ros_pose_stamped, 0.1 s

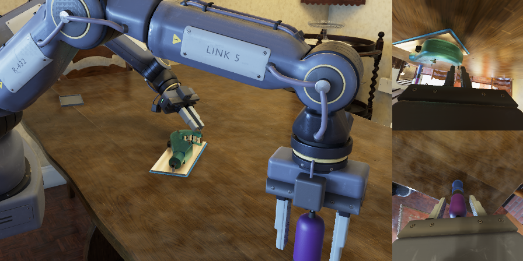R 365 -699 162, 0 0 -100, 50 -86 0, 58. L 619 -37 57, 13 -81 -57, 97 22 -9, 13. Base. Camera -16 -1023 511, 50 78 -37, 84 -54 1
right_pose: {position: {x: 0.3655, y: -0.6988, z: 0.1618}, orientation: {x: 0.965, y: 0.261, z: -0.003, w: 0.002}}
right_gripper: {position: 0.0578}
left_pose: {position: {x: 0.6192, y: -0.0367, z: 0.0568}, orientation: {x: 0.537, y: 0.704, z: -0.320, w: 0.337}}
left_gripper: {position: 0.0128}
base: {forward: 0.0000, left: 0.0000, turn_left: 0.000}

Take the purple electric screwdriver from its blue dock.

right_pose: {position: {x: 0.3647, y: -0.6986, z: 0.1574}, orientation: {x: 0.966, y: 0.260, z: -0.002, w: 0.002}}
left_pose: {position: {x: 0.6191, y: -0.0366, z: 0.0569}, orientation: {x: 0.537, y: 0.704, z: -0.320, w: 0.337}}
